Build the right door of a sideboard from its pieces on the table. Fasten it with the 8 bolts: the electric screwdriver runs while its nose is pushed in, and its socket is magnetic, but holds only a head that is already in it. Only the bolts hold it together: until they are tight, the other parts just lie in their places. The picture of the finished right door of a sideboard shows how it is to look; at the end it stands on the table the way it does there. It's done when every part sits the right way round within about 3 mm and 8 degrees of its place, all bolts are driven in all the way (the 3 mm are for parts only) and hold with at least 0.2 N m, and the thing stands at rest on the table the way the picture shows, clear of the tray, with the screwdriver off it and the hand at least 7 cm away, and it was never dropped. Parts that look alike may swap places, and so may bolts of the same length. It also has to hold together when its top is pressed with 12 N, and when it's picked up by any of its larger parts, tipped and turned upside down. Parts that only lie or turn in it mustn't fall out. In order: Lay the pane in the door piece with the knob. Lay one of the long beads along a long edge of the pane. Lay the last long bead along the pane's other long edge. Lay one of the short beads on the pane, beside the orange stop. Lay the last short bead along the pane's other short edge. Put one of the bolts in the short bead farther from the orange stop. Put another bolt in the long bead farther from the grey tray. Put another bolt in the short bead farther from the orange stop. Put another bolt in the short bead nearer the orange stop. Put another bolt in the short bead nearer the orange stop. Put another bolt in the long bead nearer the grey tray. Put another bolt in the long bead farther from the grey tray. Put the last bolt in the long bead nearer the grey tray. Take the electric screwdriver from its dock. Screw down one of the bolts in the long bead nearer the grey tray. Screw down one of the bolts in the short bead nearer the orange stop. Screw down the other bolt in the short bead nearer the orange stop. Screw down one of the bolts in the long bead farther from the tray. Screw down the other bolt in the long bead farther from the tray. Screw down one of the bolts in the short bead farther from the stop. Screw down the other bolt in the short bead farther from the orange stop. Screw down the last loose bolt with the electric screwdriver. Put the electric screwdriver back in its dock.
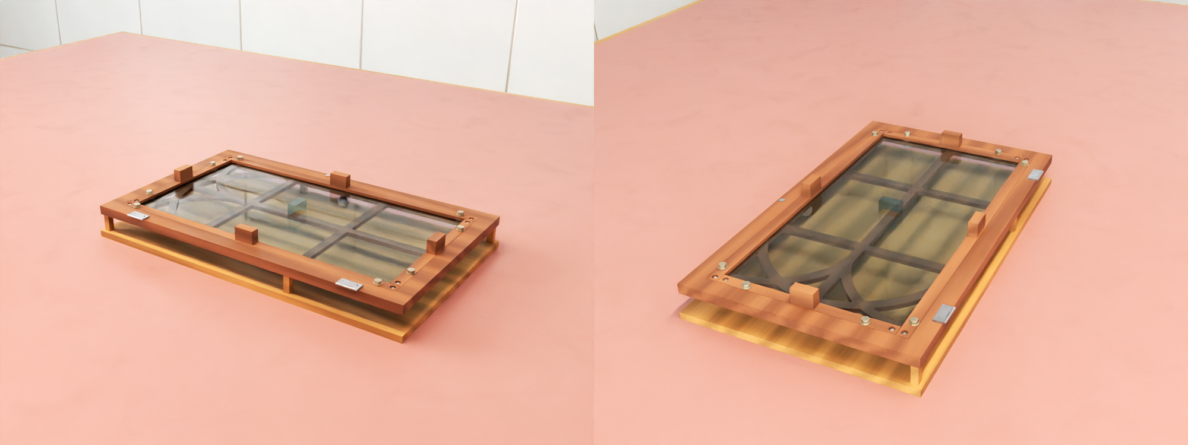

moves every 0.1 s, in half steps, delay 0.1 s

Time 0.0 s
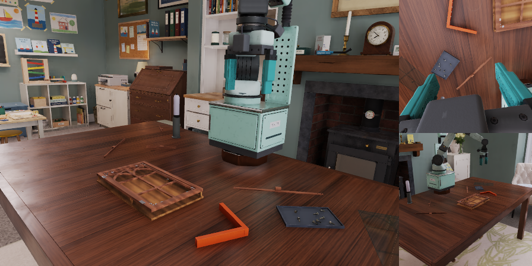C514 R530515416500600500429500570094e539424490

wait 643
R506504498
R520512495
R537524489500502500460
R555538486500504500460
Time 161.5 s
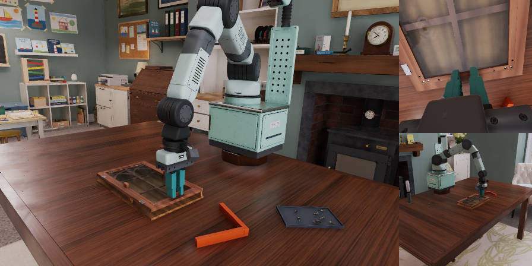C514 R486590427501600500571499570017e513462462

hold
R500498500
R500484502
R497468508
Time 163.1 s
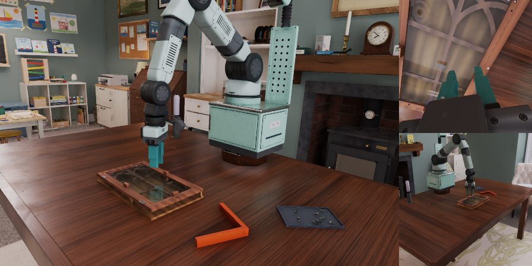C514 R467581463500600500520500598030e493449486

R472502562500464500500
R475502566500462500500
R479502566500462500500
R479500568500462500500
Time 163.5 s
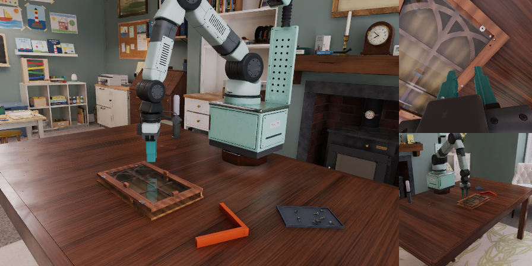C514 R462581475500600500496500600030e486447496

R481500568500462500500
R483500567500464500500
R485502569502464500500
R487500567500462500500
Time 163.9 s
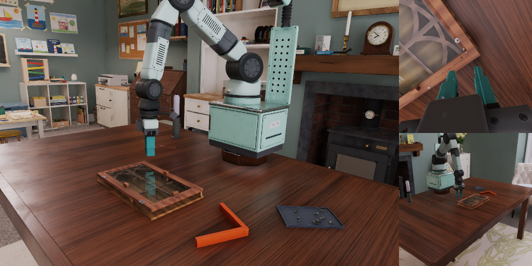C514 R458581489500600500469500595030e480446508

R489500569500462500500
R491502571500462500500
R497502568500462500500
R497502570500462500500
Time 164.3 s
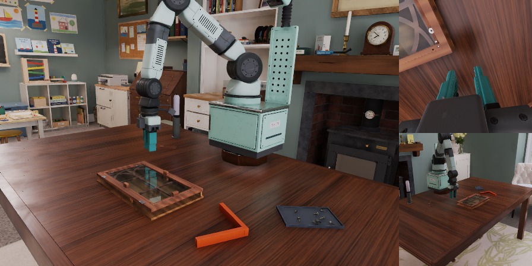C514 R456582506500600500441501581030e476446519

R497500568502464500500e492498561
R499500570502462500500
R503500570500462500500
R505500570500462500500
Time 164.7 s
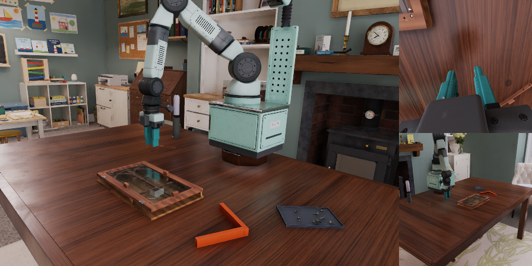C514 R455582520501600500421500561030e475445532

R505500570500462500500
R507500568500462500500
R507500570500462500500
R507500572500464500500
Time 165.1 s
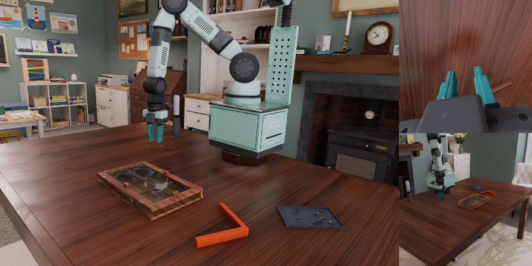C514 R457582535501600500407501537030e475445545

R505502574500464500500
R508508580500464500500
R508518582500470500500
R508528580500476500500
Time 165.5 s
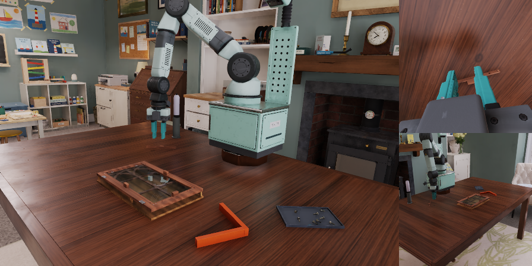C514 R458583551501600500401501512030e478445560

R506538558500486500500
R504542534502494500500
R501538514
R498530504
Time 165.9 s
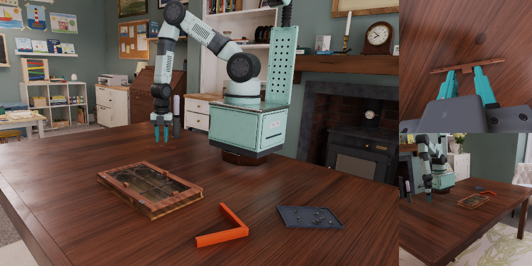C514 R459591561501600500400501502030e476452568

R498516500
hold
R500500500
hold
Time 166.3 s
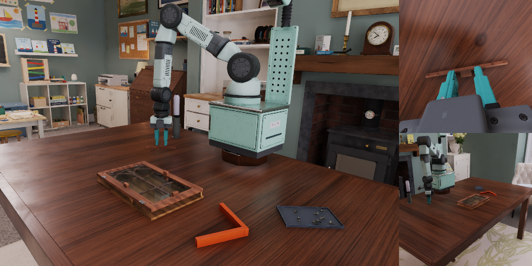C514 R459594562501600500400501503030e472455565

hold
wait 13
R500502500
R498506500
R498508500
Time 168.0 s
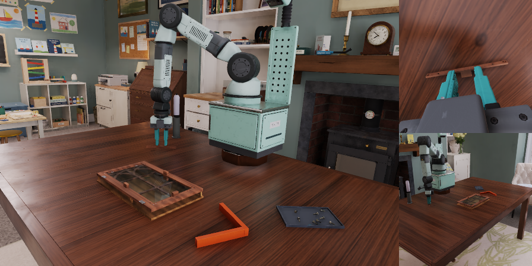C514 R459594562501600500400501503030e472455564

R500508500
R500508498
hold
R500504496
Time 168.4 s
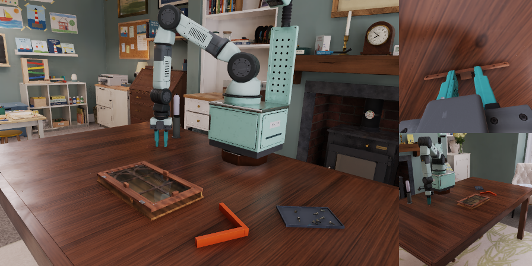C514 R459596561501600500400501503029e471456563

R500504494
R499504492
R499504492
R499504492
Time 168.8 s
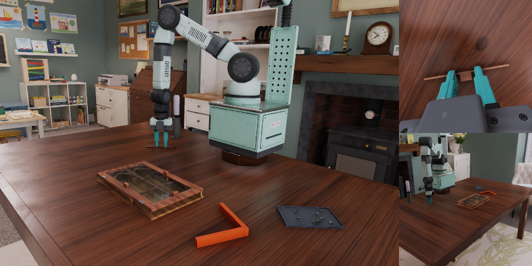C514 R459596560500600500400500503029e470456561

R499504492
R500504494
hold
hold
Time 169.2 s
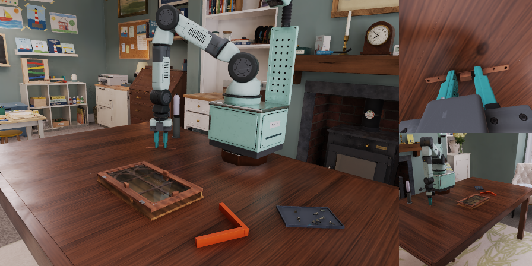C514 R459597559501600500400501503030e469457558

hold
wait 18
R500500500500498502470
hold
R500498498500500500500
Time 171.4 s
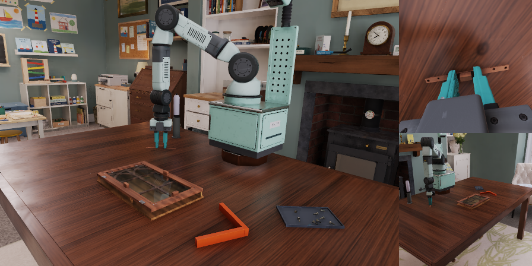C514 R459597559500600500400500502020e469457557

R500500500
hold
hold
hold
hold
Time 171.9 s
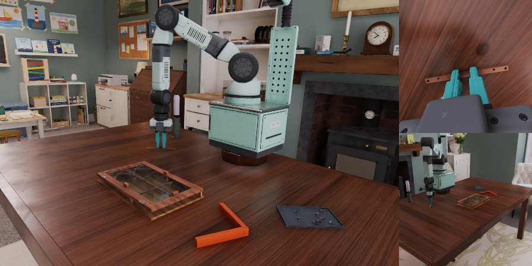C514 R459597559500600500400500502017e469457557

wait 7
R500498500
R500484500
R500466500
R497450488500506500500
R494442472500514500500
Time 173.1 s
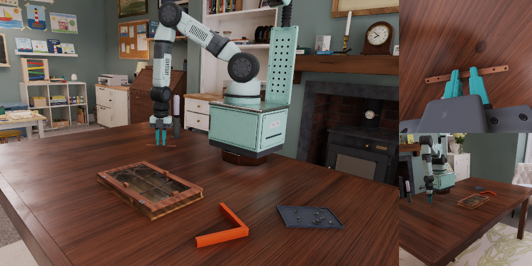C514 R459592559500600501400500503017e471454560

R491450459500526500500
R491468455498534498500
R491484455498538498500
R489492457500538500500
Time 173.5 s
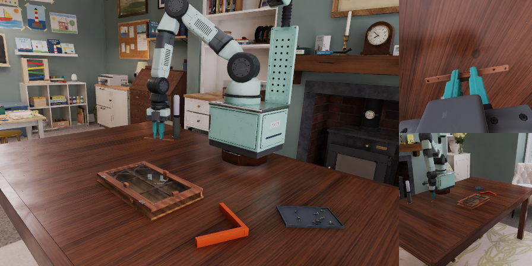C514 R457583550500600500403500522017e477446561

R489494457500540500500
R489494459500538500500
R489496459500538500500
R489498459500538500500
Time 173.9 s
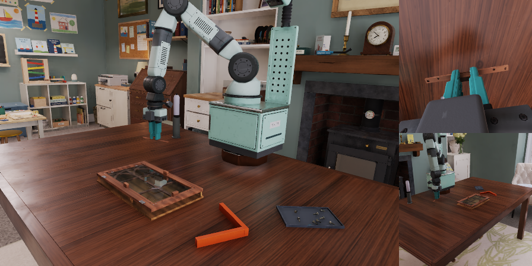C514 R455581541501600500413500549017e476445553

R489498459500540500500
R491498459500538500500
R491500459500538500500
R489500459500538500500
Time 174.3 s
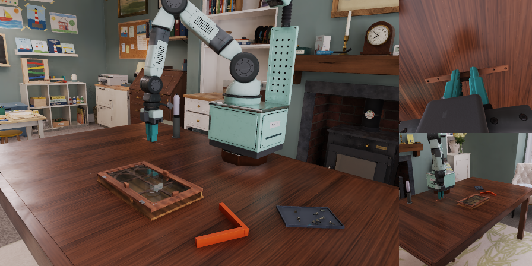C514 R453581532501600500430500572017e475445544

R489498461500538500500
R489498459500538500500
R489498459500538502500
R489500459500538502500
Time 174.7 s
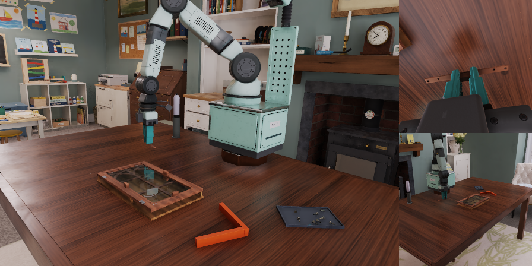C514 R450581524501600500453500588017e474445536

R491500459500540500500
R491498459500540500500e500504474
R489498459500538500500
R489500457498538500500
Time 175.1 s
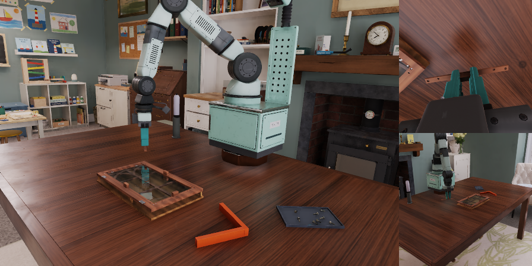C514 R448581516500600500477500597017e475446529

R489500459498538500500
R491500459500538500500
R489498459500538500500
R489498459500540500500
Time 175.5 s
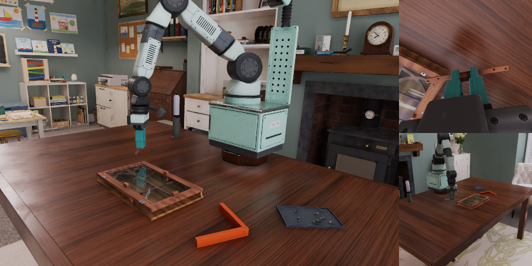C514 R446581506500600500508500600017e475447522

R489498457500540500500
R491500459500538500500
R491498459500538500500
R491498459500538500500
